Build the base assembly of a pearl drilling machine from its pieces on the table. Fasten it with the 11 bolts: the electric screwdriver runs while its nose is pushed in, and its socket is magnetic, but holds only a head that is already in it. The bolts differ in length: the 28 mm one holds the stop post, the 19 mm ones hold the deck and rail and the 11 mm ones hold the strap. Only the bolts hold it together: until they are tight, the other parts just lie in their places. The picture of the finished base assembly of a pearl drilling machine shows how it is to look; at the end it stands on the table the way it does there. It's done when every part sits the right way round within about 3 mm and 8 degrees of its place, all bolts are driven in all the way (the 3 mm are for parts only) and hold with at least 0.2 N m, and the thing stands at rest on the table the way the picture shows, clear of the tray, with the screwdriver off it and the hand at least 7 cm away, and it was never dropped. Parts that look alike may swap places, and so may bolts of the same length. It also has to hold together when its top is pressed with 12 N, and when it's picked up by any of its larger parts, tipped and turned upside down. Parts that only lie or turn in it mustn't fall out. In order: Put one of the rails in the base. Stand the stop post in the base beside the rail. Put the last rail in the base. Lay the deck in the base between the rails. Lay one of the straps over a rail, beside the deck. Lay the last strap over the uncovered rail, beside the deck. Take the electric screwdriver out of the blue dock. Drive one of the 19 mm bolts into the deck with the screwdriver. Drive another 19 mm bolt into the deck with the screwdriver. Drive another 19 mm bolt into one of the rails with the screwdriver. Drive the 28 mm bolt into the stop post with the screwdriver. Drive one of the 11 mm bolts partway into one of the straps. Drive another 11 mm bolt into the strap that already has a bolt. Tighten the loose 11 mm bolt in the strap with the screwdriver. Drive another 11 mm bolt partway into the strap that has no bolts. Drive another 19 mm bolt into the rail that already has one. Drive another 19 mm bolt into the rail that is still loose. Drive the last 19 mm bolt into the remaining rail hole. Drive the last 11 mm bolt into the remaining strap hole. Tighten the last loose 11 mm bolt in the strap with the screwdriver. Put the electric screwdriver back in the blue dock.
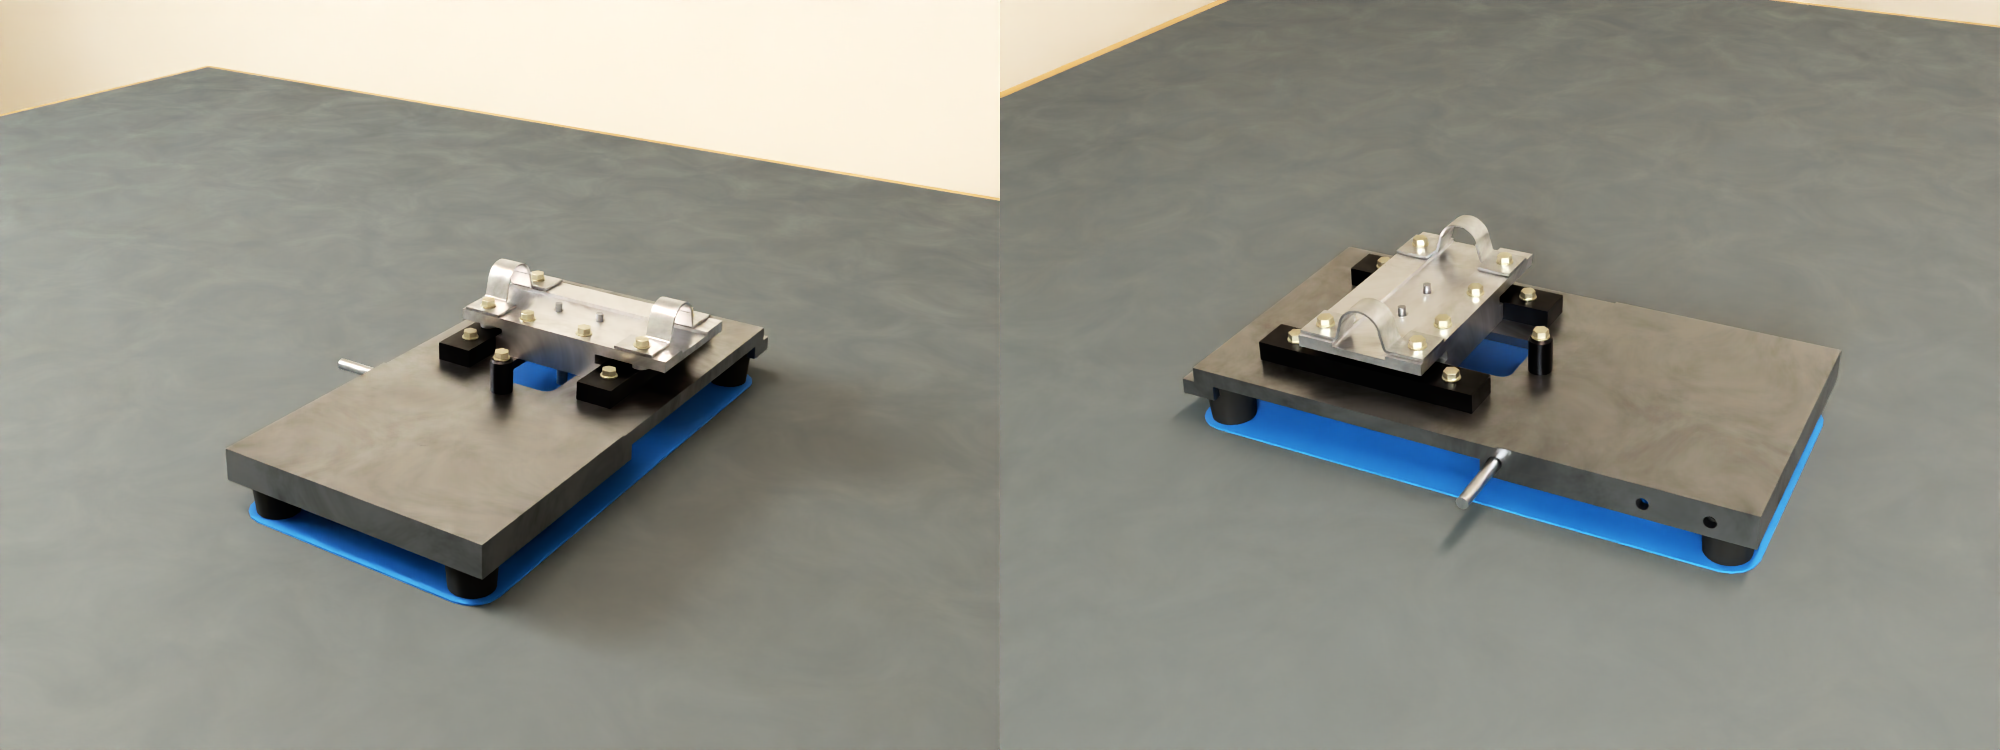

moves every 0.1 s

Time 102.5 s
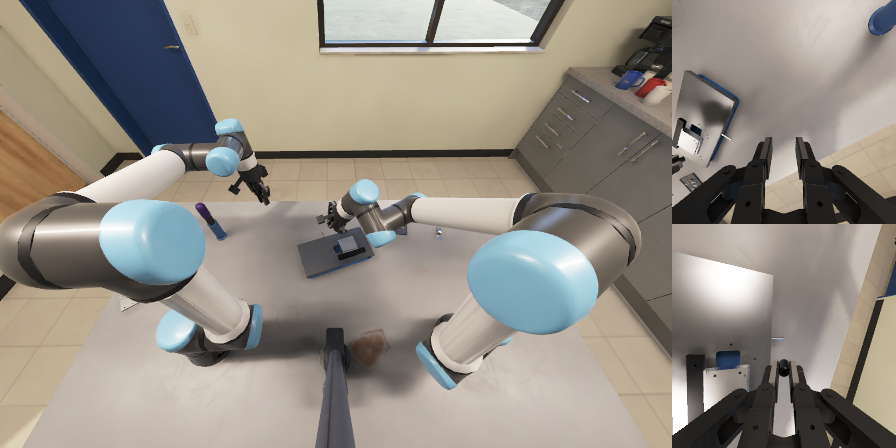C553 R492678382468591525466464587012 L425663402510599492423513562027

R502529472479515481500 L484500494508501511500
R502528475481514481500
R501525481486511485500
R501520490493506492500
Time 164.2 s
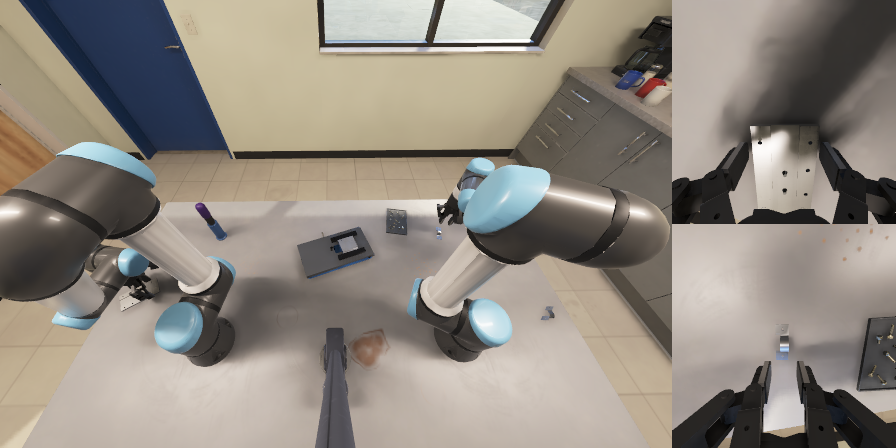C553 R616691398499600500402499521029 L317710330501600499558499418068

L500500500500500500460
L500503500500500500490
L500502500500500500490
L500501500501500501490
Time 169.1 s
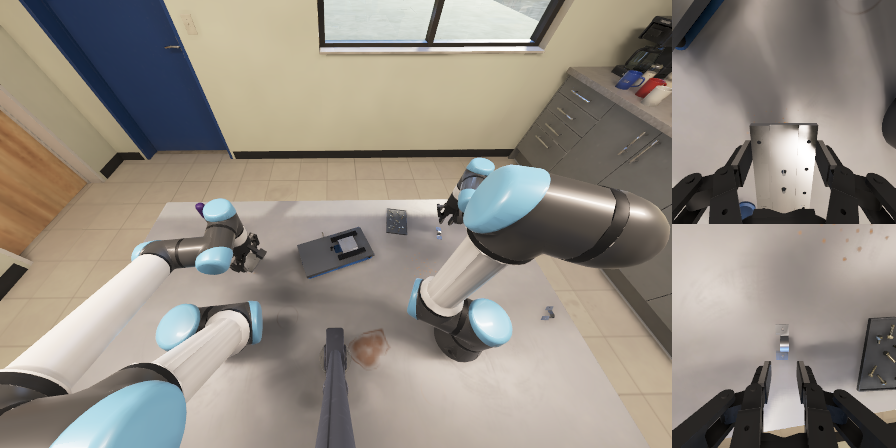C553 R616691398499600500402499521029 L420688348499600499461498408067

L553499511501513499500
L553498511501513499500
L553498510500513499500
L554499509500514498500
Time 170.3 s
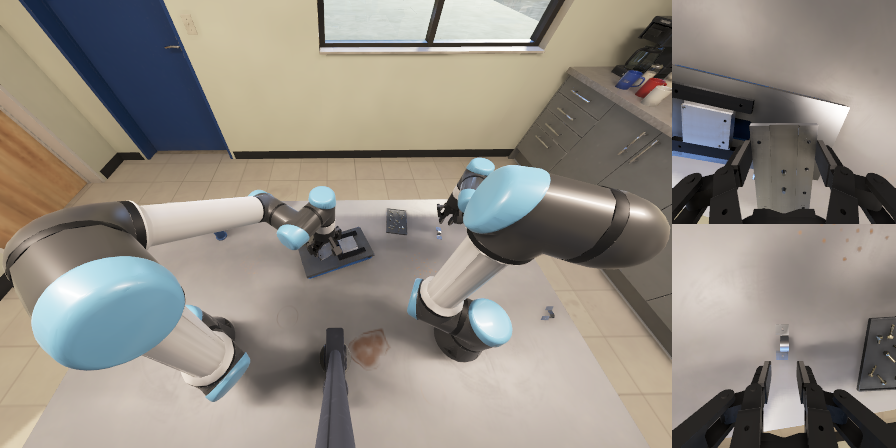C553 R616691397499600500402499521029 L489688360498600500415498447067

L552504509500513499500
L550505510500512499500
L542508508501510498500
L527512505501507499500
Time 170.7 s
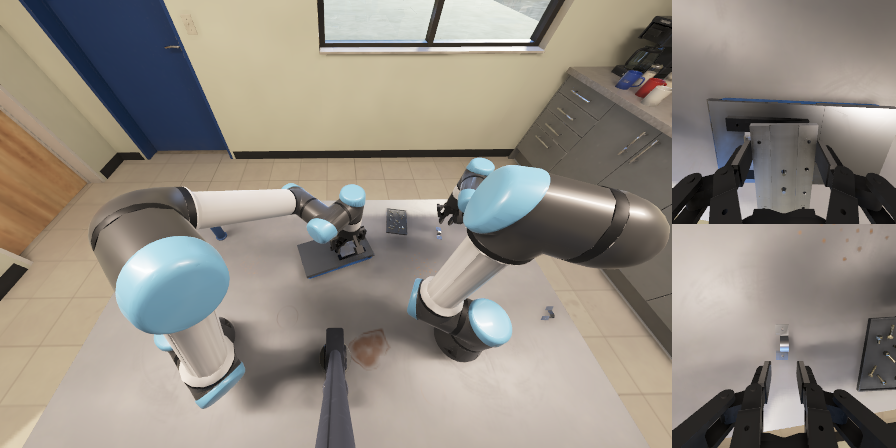C553 R616691397499600500402499521029 L510690364498600500407498463067

L514512503501504499500
L506506502
L501501500500500499500
L500500500
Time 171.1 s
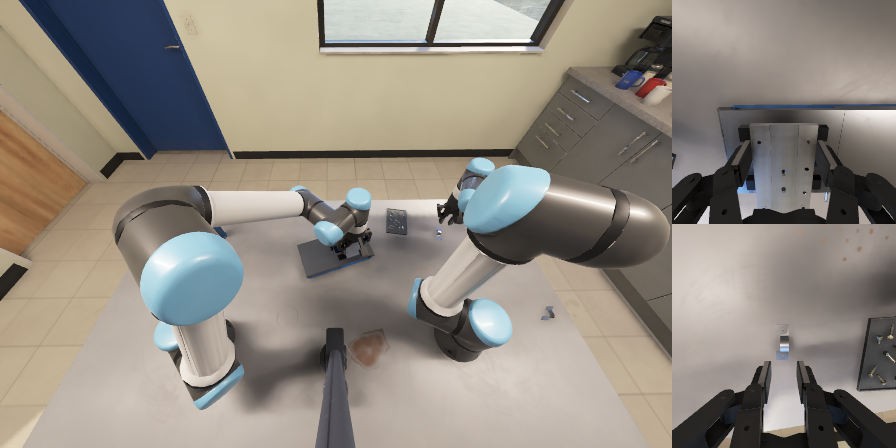C553 R616691398499600500402499521029 L514693364499600500406499466067

hold
hold
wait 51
L500501500
L500507501500500501500
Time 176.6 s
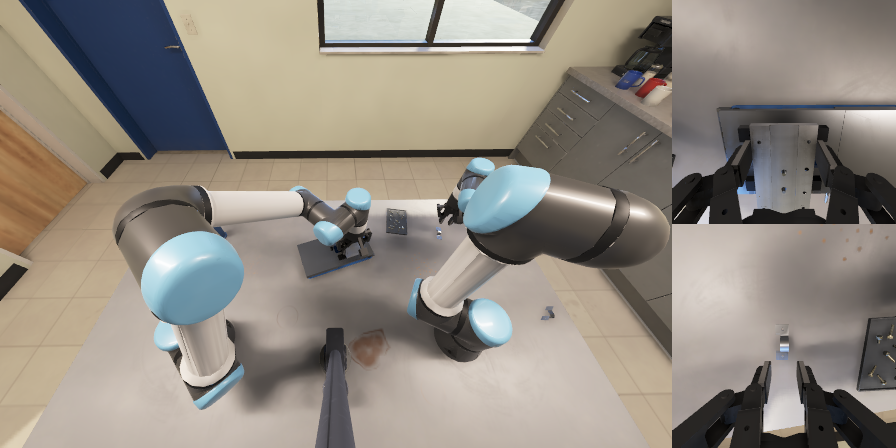C553 R616691398499600500402499521029 L514694365499600500406499466067

L500511501499500502500
L500510500
L501506500
L500504500
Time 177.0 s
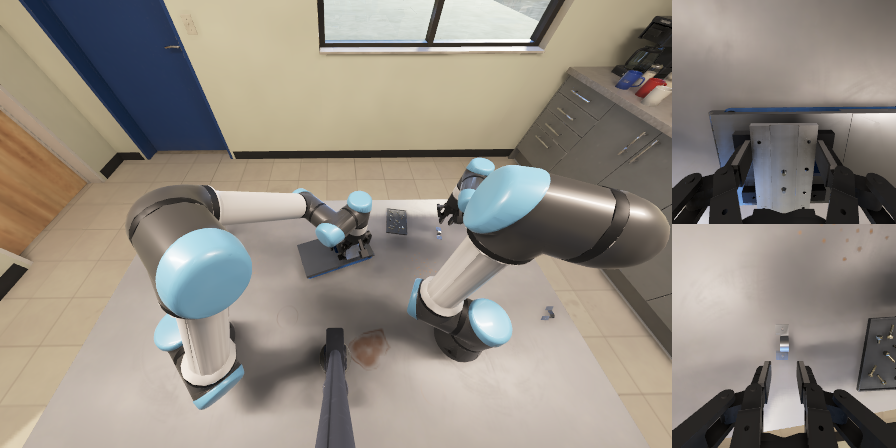C553 R616691398499600500402499521029 L514698365498600499406497466067

L500502500
L500502500
L500502500
hold
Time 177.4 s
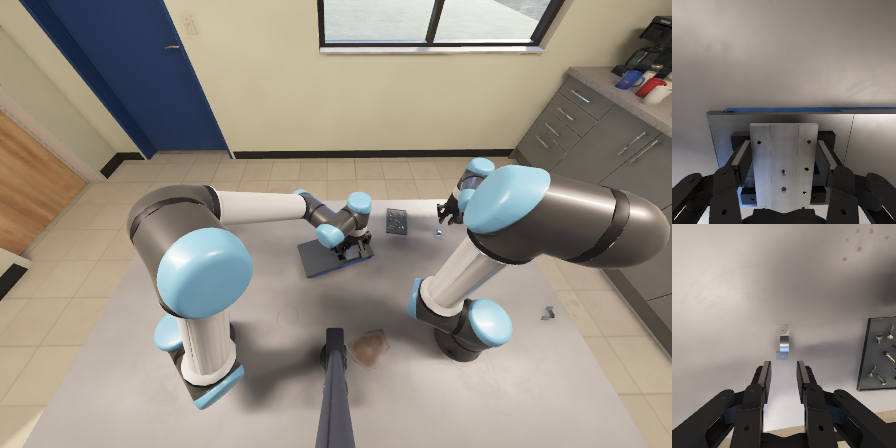C553 R616691398499600500402499521029 L514699365498600499406498466067

hold
hold
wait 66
R500506500 L500501500500500500514
R499518500 L500501500500500500513
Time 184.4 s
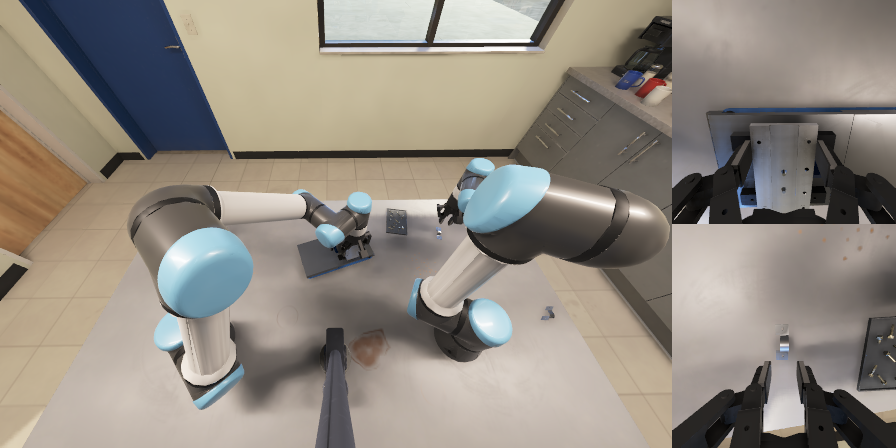C553 R616692398499600500402499521029 L514699365498600499406497466071

R499528499 L500496500
R499531499 L500484500
R500528499 L499472500
R500520500 L494464501
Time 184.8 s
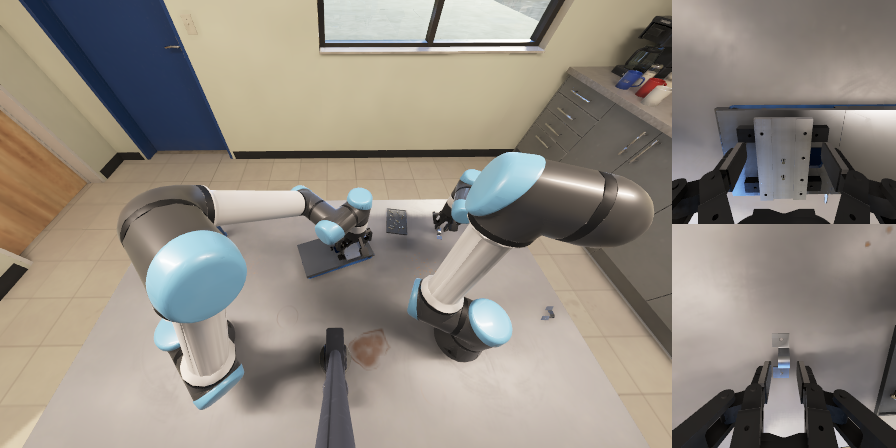C553 R616705397499600499402499521029 L514692365498600499406498466080

R500512500 L483466502
L467478503
L455490503
L451494503
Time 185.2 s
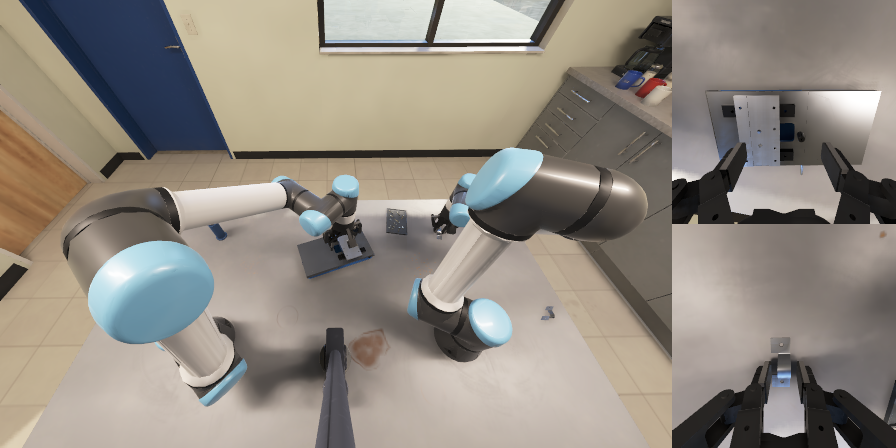C553 R616708397499600500402499521029 L500682366498600499406498466080

L452495503
L451495503
L450495503500500500500
L451496503
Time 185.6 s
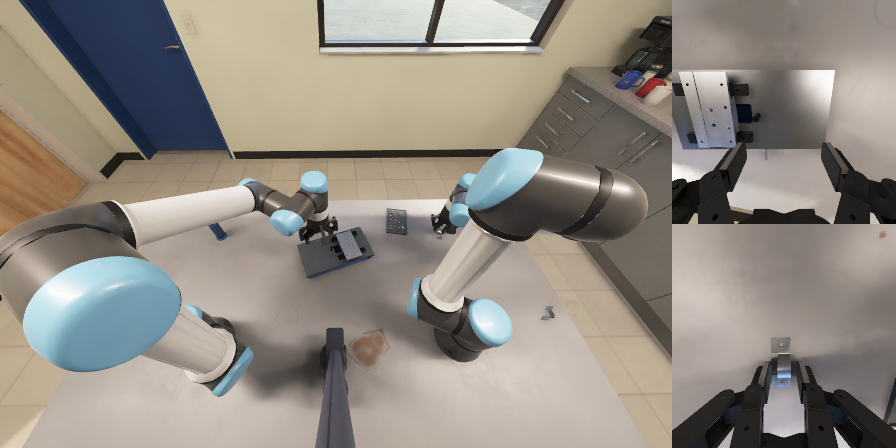C553 R616708397499600500402499521029 L479680367499600499406499466080

L450496503
L449495503
L450495503
L450494503
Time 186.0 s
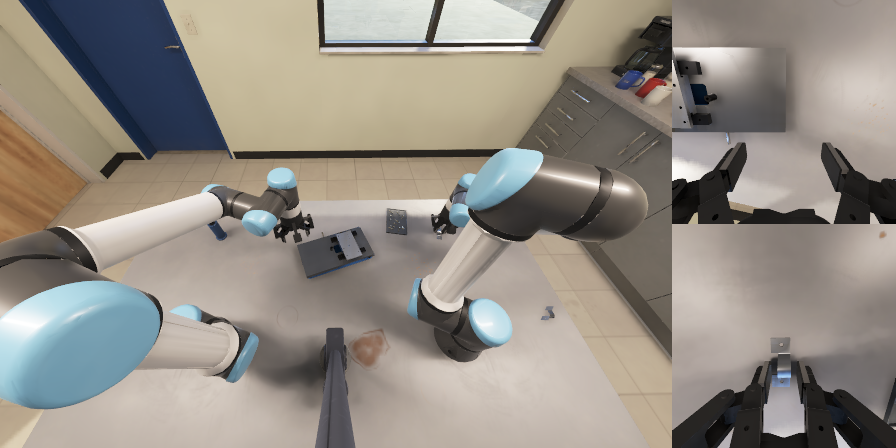C553 R616708397499600500402499521029 L457677368500600499406500466080

L451494503
L450494504
L450495503500500501500
L452495503
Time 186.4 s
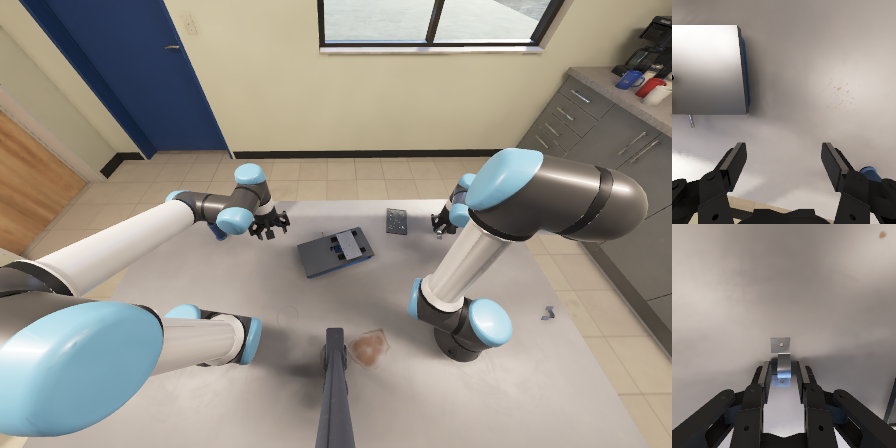C553 R616708397499600500402499521029 L435675369500600499406500466080

L458495503
L468497502
L480498501
L491499501
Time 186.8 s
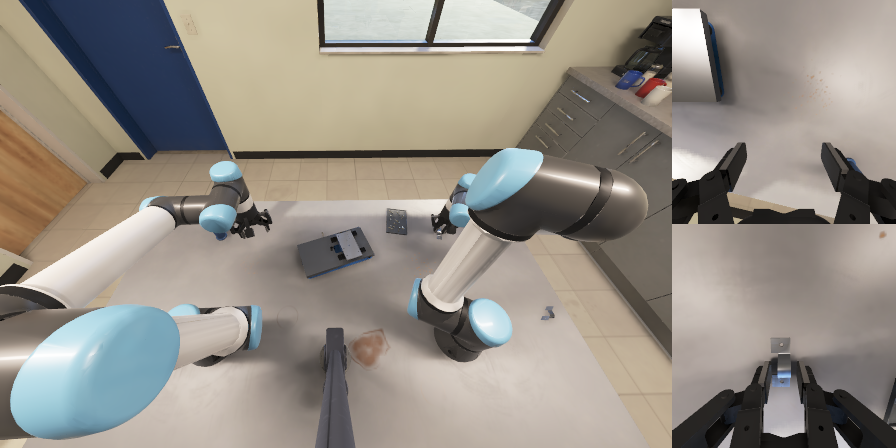C553 R616708397499600500402499521029 L421673370500600499406500466080

hold
hold
hold
hold
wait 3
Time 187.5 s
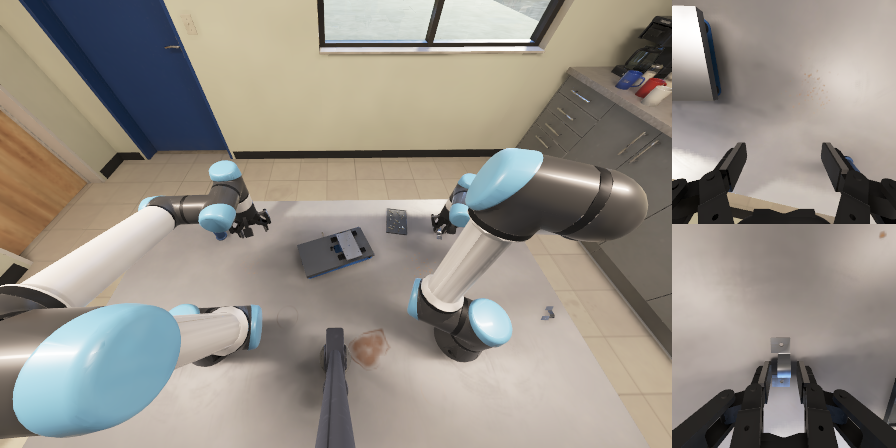C553 R616708397499600500402499521029 L421673370500600499406499466080

R500500500500499500471
hold
hold
R500501500
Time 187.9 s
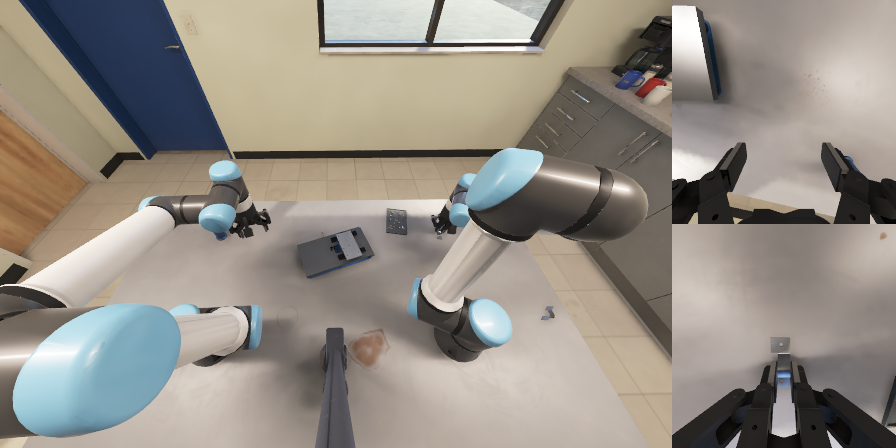C553 R616708397499600500402499521014 L421673370499600499406499466080

hold
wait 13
R498494500500502500500
R494481499500505500500
R484473498499508500500
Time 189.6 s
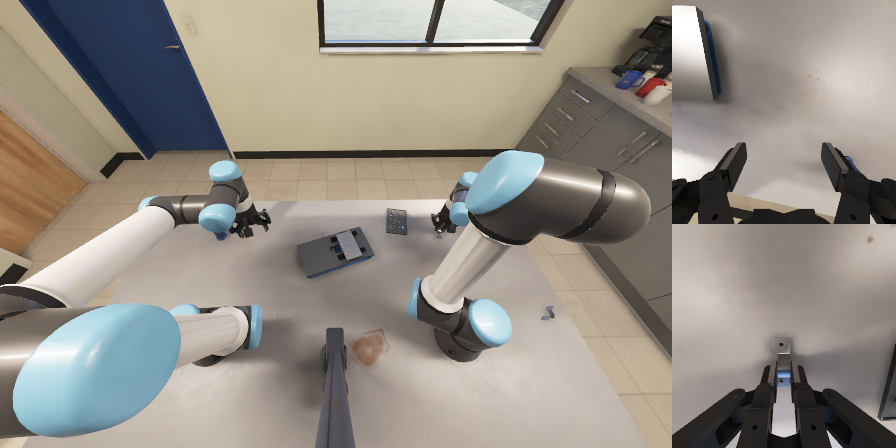C553 R615704397499600500403499524014 L421673370499600499406499466080

R466477497499510500500
R453485496500510500500
R448491495500511500500
R448493495500512501500
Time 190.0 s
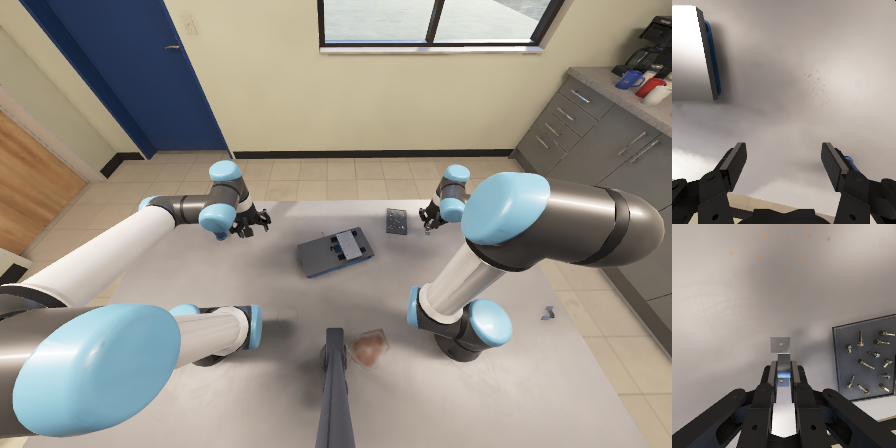C553 R596696395500600500408501539014 L421673370499600499406499466080

R447493495500513501500
R447494495500513501500
R447494495500513501500
R447493496500514501500
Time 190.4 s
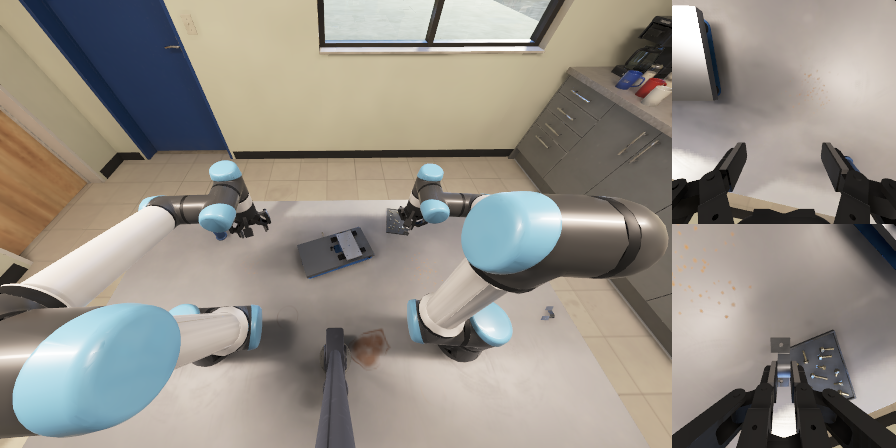C553 R573693393501600500418501557014 L421673370499600499406499466080

R447493496500514501500
R447494495500514501500
R447494494500514501500
R446493494500514502500
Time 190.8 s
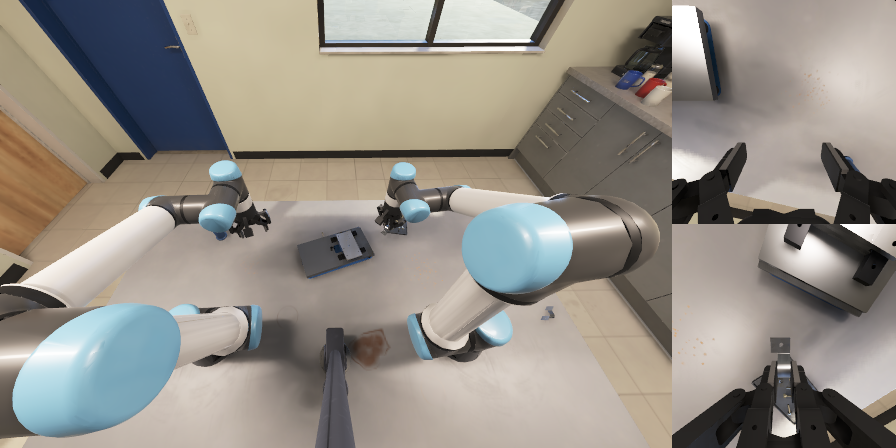C553 R550690391501600500432501573014 L421673370499600499406499466080

R446494494500514502500
R446494495500514501500
R446494496500514501500
R448493496501513501500
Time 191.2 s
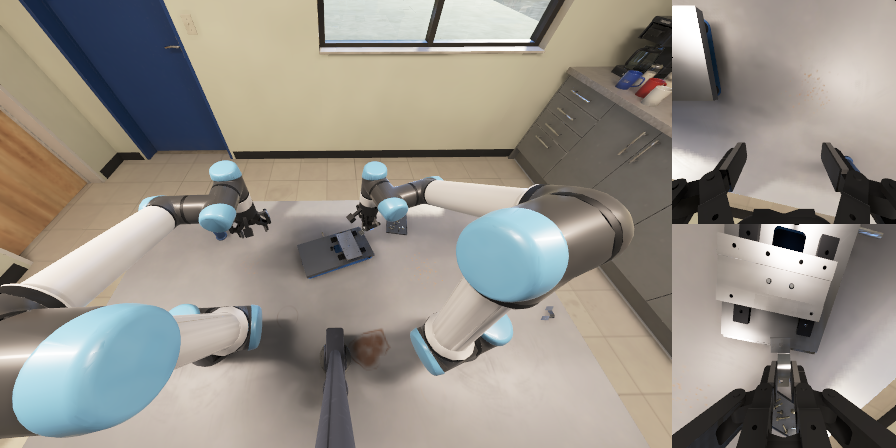C553 R526688388501600500449501586014 L421673370499600499406499466080

R449494496500513501500
R456499496500512501500
R471506498500508501500
R484509499500504501500
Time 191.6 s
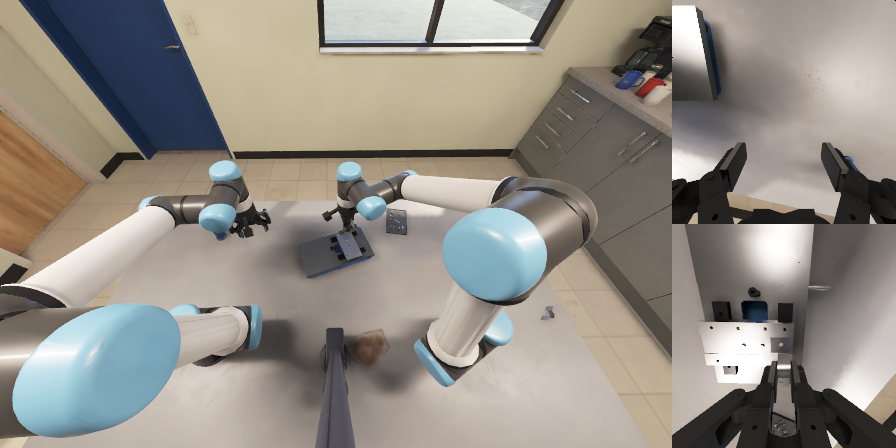C553 R508687386501600500465501593014 L421673370499600499406499466080

R494506500
hold
hold
hold
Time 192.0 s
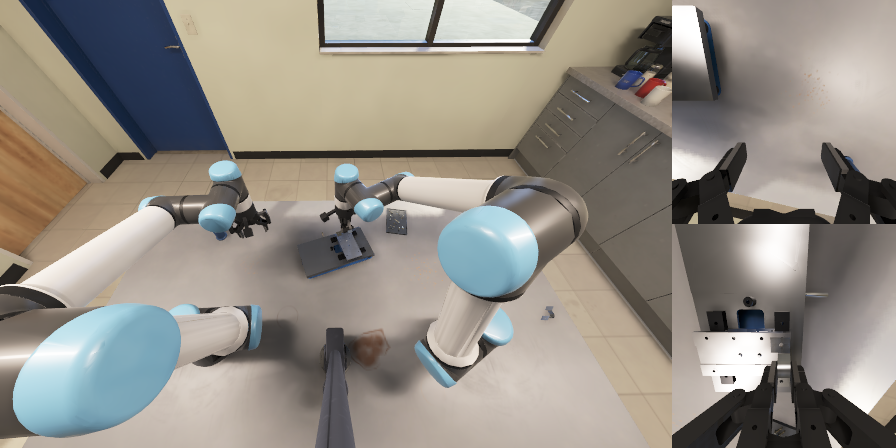C553 R506689386501600500466500594014 L421673370500600499406499466080

hold
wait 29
R500503500
R500508500
R500511500499500500500
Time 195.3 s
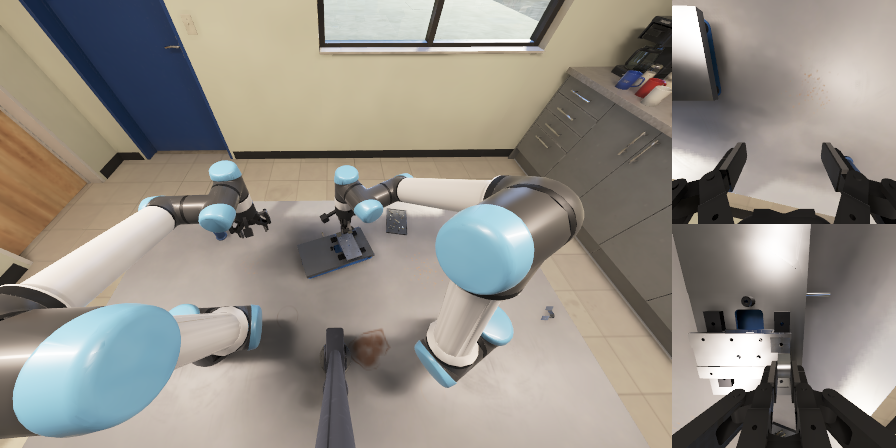C553 R506691386501600499466501594014 L421673370500600499406499466080

R500508500
R500504501
hold
R500501500
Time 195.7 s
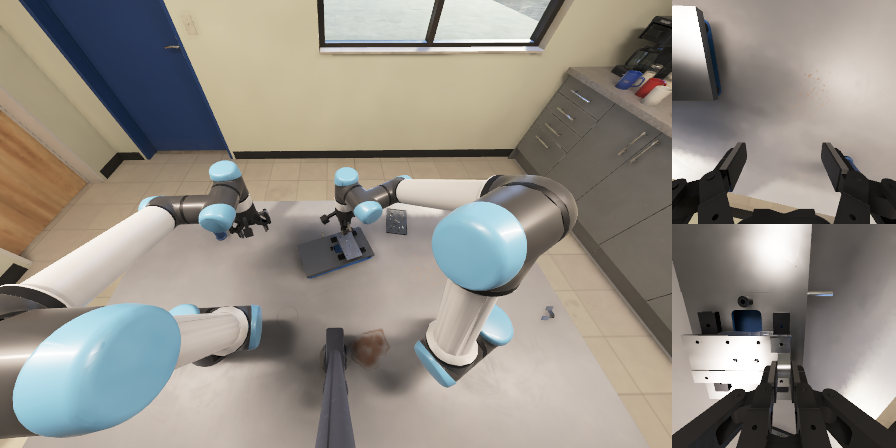C553 R506693387501600499466501594014 L421673370500600499406499466080

R500501500
R500502500
R500502500
hold
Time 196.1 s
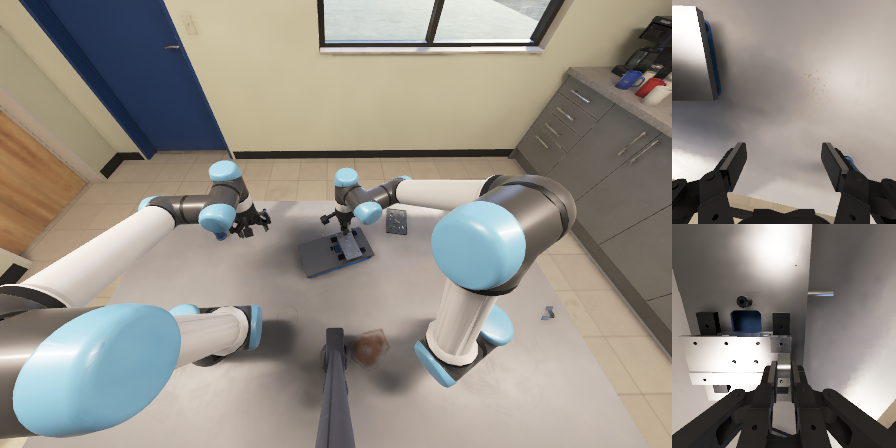C553 R506693387501600499466501594014 L421673370500600499406499466080

hold
hold
hold
R500501499500500500514
R500501499500500500510
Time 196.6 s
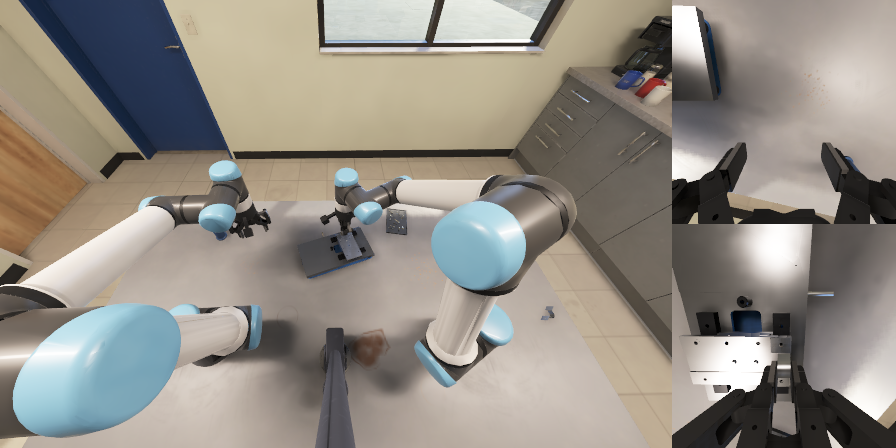C553 R506693386500600499466501594022 L421673370500600499406499466080

hold
hold
hold
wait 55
R500494500500501500500
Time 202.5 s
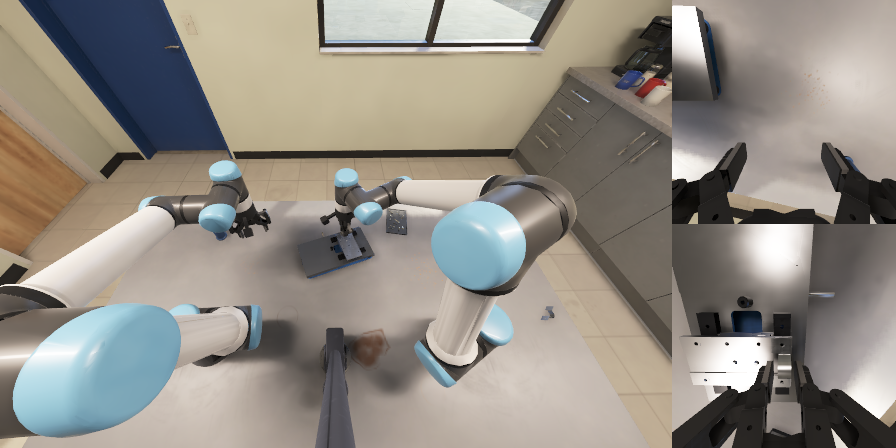C553 R506693386500600499466501594024 L421673370500600499406499466080

R500483500499502500500
R503471499499504501540
R509465496498505501540
R520469491497506501540
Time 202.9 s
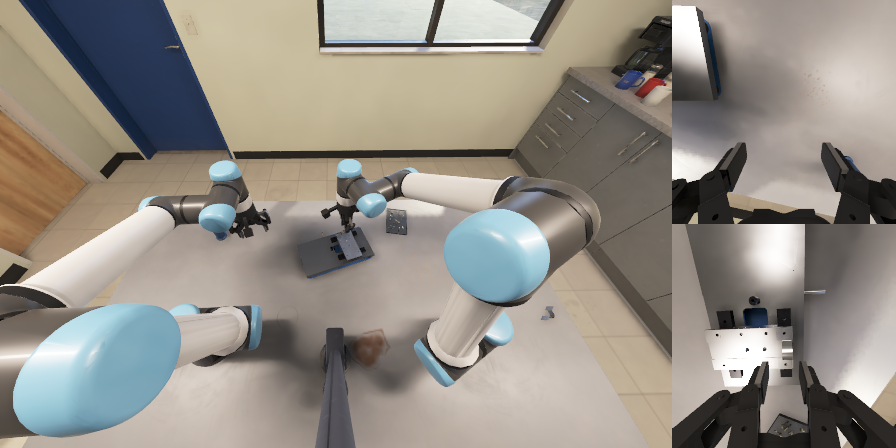C553 R508682386499600498471502596050 L421673370500600499406499466080

R534487484497506501529
R544500480497506500500
R548505479497506500500
R549504479498507501500
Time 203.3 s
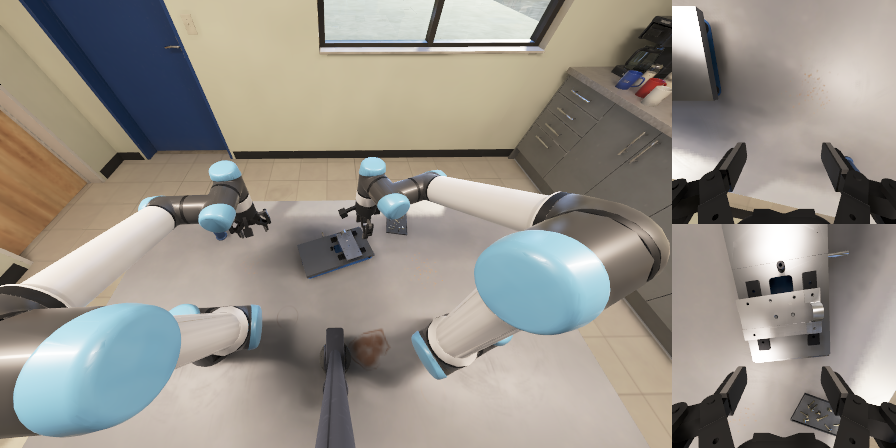C553 R526680378497600494480506598079 L421673370500600499406499466080

R548504479498507501500
R547505478498507500500
R547505478498507500500
R548504479498507501500
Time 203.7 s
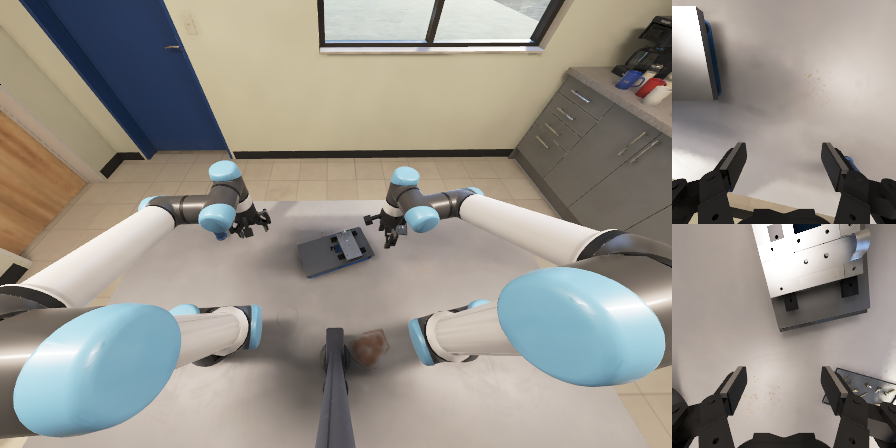C553 R547681368494599492490507599079 L421673370500600499406499466080

R549504479498507502500
R549504479498508502500
R547503478498508501500
R548504478499508501500
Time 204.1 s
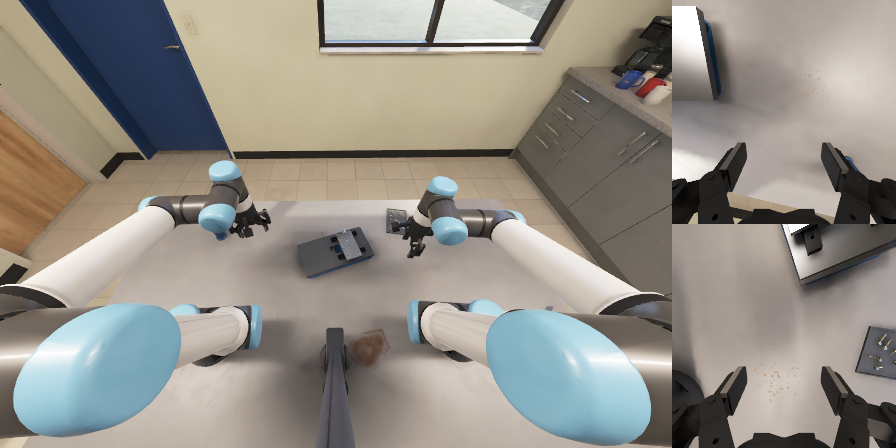C553 R568683359488599491502509600079 L421673370500600499406499466080

R548505479499508502500
R547505479498508502500
R548504478499509502500
R548504478499509502500
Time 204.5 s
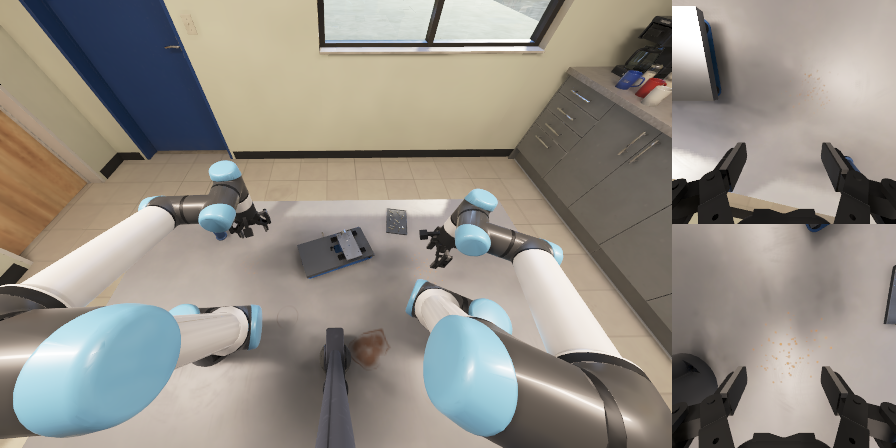C553 R589685349482598493515510598079 L421673370500600499406499466080

R548503478499508502500
R547503479499508502500
R548503478500508502500
R548503478500508502500
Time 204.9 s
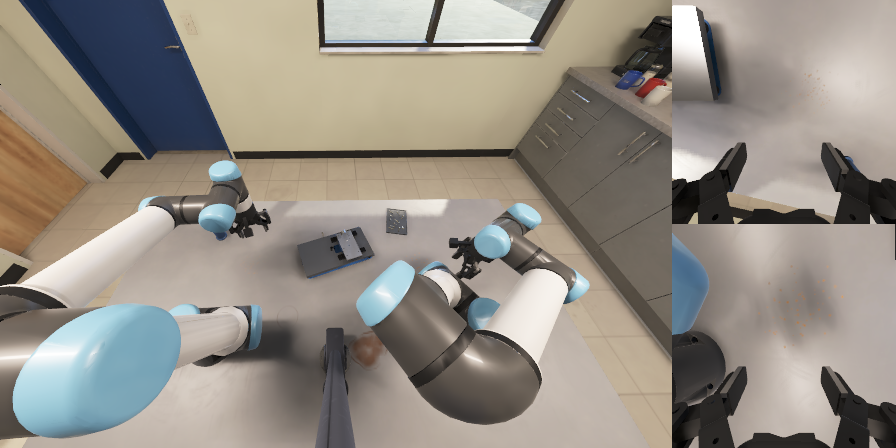C553 R609687340477597497527510596079 L421673370500600499406499466080

R549504478500509502500
R548505479501509502500
R547504479501508502500
R549503479502508502500
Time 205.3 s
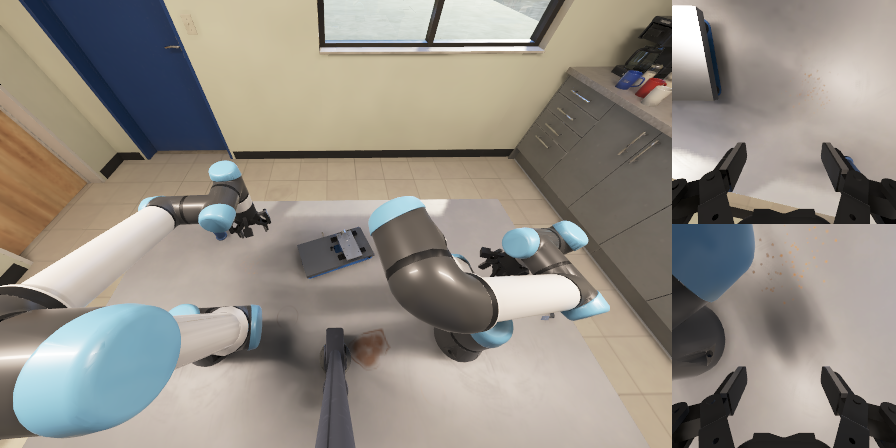C553 R630688331472596503539509592079 L421673370500600499406499466080

R549503479502509502500
R549504479502509502500
R549505478502509501500
R550505478503509501500
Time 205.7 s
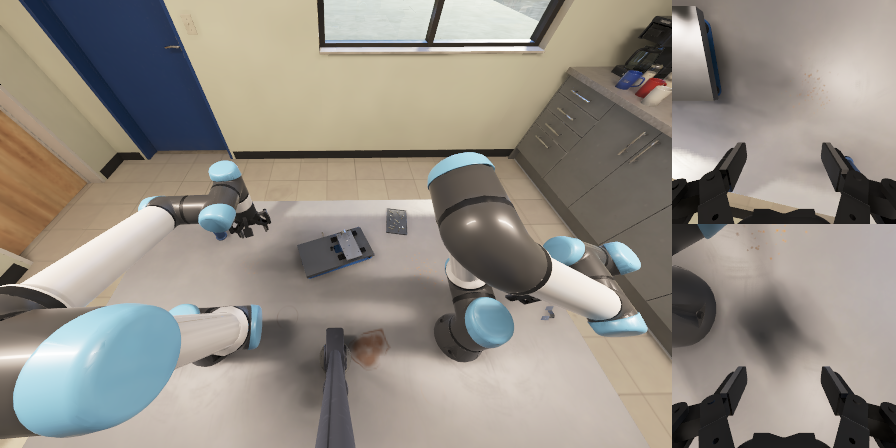C553 R651690322469594511551507586079 L421673370500600499406499466080

R549504479503509501500
R549505479503509501500
R549505479504509500500
R548505479504509500500
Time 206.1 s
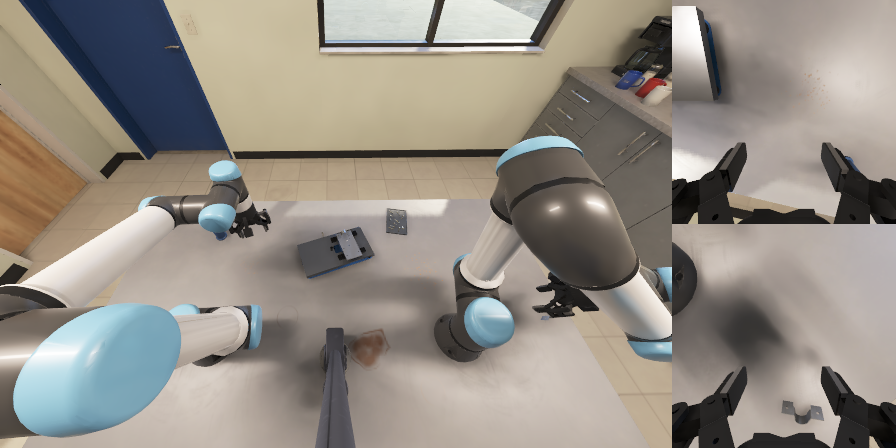C553 R673692313469593520562504578079 L421673370500600499406499466080

R547504480504508500500
R542504482504507500500
R531503487503506500500
R520502492502504500500
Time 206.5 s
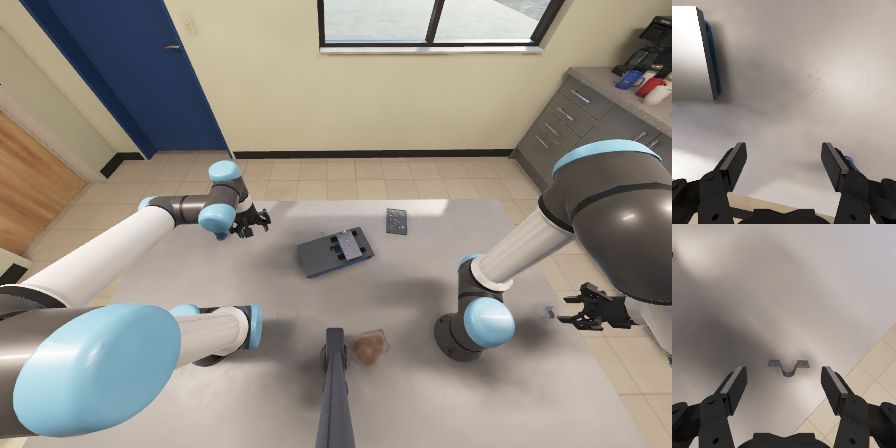C553 R690693305470591529570501571079 L421673370500600499406499466080

R509501496
R502501499500501499500
hold
hold
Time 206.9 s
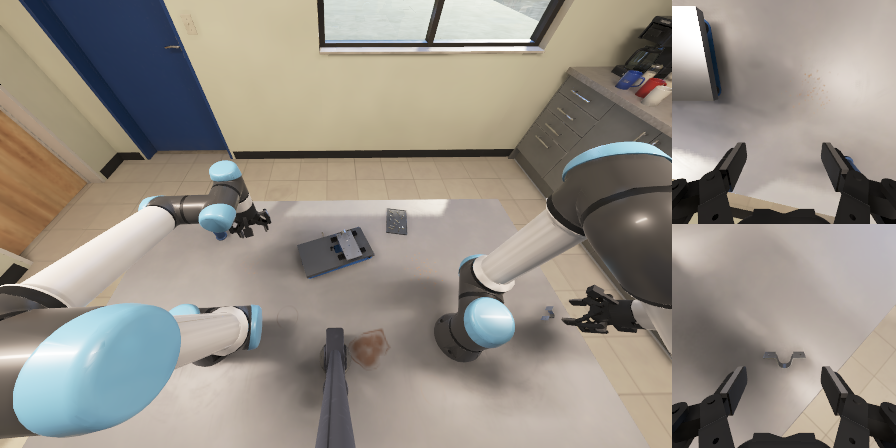C553 R692694304471591530572500570079 L421673370500600499406499466080

hold
R500500500
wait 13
R499506502
R496518505
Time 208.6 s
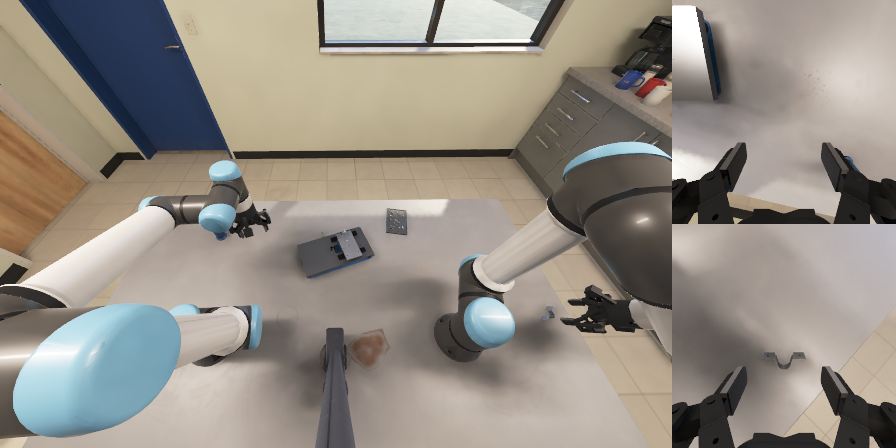C553 R692696305471591530572500570079 L421673370500600499406499466080

R494527507
R495530506
R497525504
R498519502
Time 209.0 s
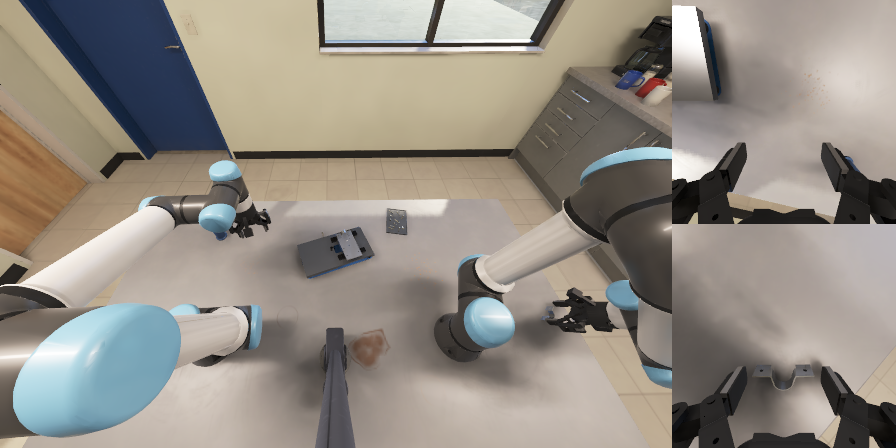C553 R690708307471591530572500570079 L421673370500600499406499466080

R499511500
R499505500
hold
R500499500500499500500
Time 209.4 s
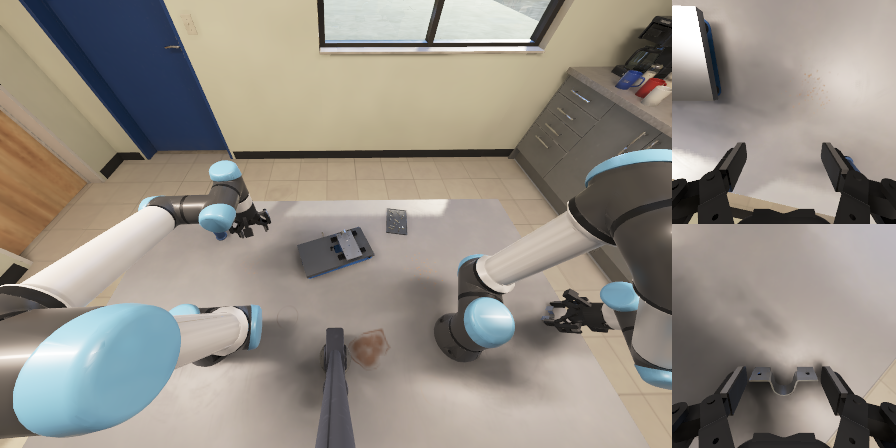C553 R690710307471591530572500570079 L421673370500600499406499466080

hold
hold
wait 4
R500500500500500500460
R500500500500500500460
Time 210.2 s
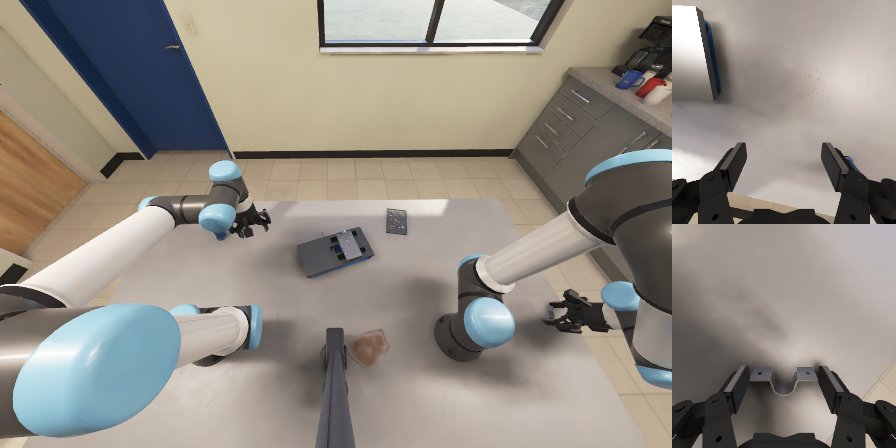C553 R690709307471591530571500570066 L421673370500600499406499466080

R500500500500500500460
R500500500500500500490
R500500500500500500490
R500500500500500500490
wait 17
R500494501501497499500
R498480503502489498500
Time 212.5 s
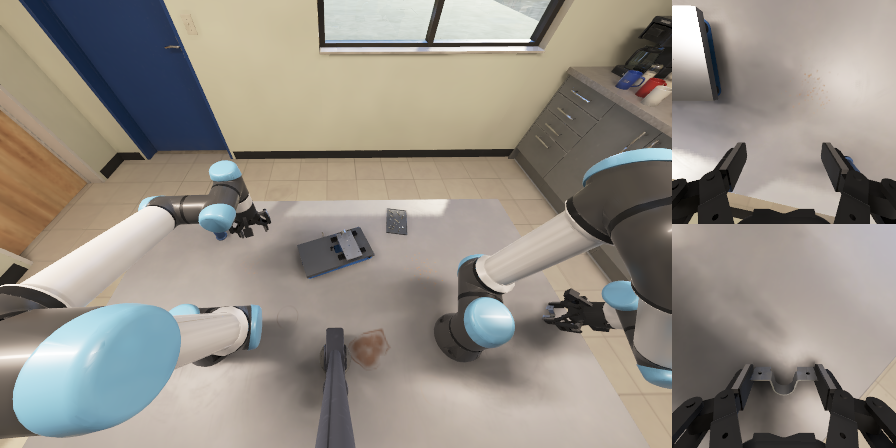C553 R690707307471591530568498573066 L421673370499600499406499466080

R490471510504481497500
R478471522507475496500
R469476530508473497500
R467480534508473497500
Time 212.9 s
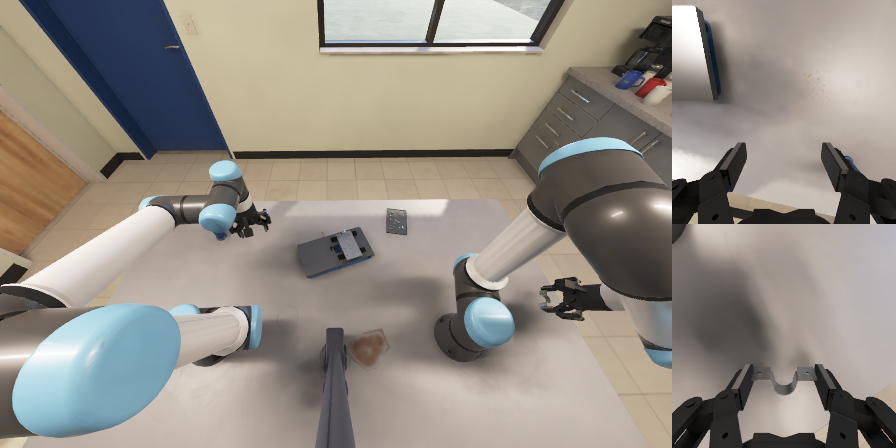C553 R679696317466590526536487592066 L421673370499600499406499466080

R465482535508473497500
R462484534509474498500
R460485533510474498500
R459487531510474498500
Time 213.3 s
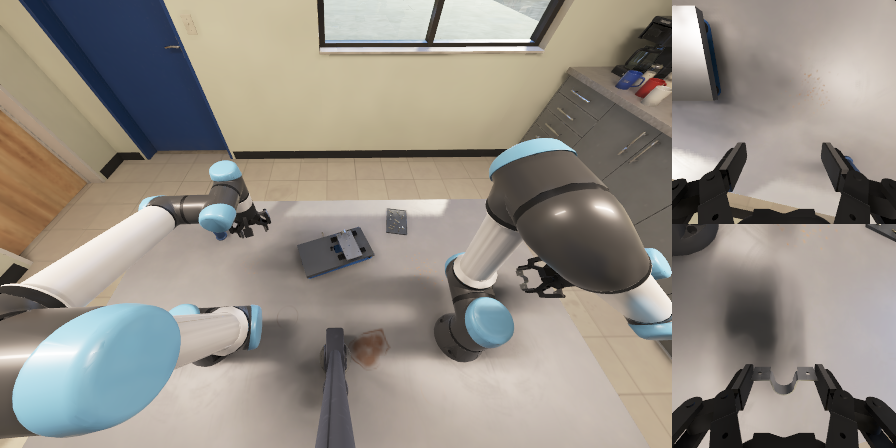C553 R663689332461589523496473596066 L421673370499600499406499466080

R459487529510474498500
R457487528510474499500
R454488527511474499500 L504499501500495498460
R453489526511474499500 L514497503500486495460
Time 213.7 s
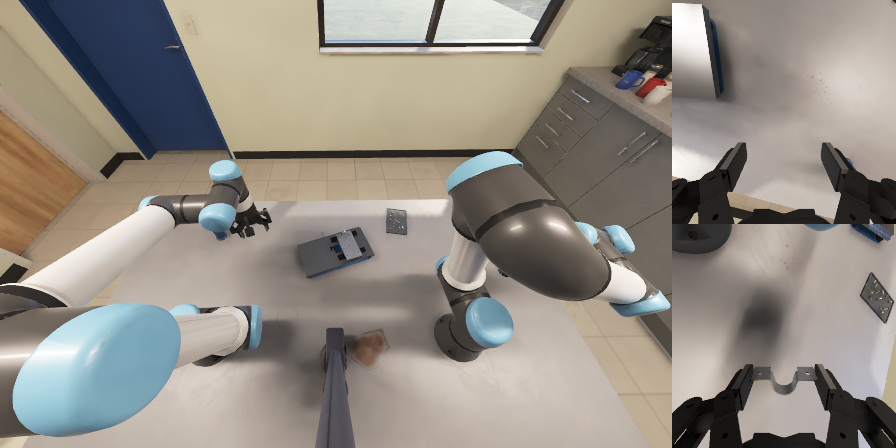C553 R643683344455587520459460582066 L422673371501600499408501460070

R453489526512474499500 L523495505499478493460
R454490524512475499500 L528493507498472492473
R453491523512475499500 L531492508497468491500
R454491522512476500500 L532492507496467490500
